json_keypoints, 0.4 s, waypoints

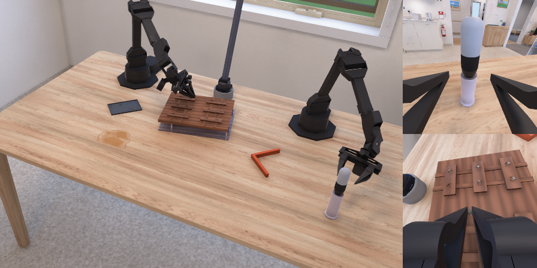R 244 -61 113, -21 58 -79, 97 24 -8, 6. L 525 666 142, 92 -27 -29, -28 -96 0, 62. Camera 1721 614 1085, -74 -31 -59, -42 91 4
{"right": {"points": [269.9, -130.8, 207.6, 231.4, -64.3, 114.5, 256.7, -57.9, 112.3]}, "left": {"points": [415.1, 698.9, 176.4, 513.6, 626.9, 141.5, 536.9, 705.9, 141.5]}}

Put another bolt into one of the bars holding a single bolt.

{"right": {"points": [218.8, -90.2, 186.5, 182.7, -10.8, 103.5, 201.8, -4.9, 103.3]}, "left": {"points": [414.5, 699.9, 178.2, 512.3, 627.5, 142.2, 536.3, 706.3, 143.1]}}
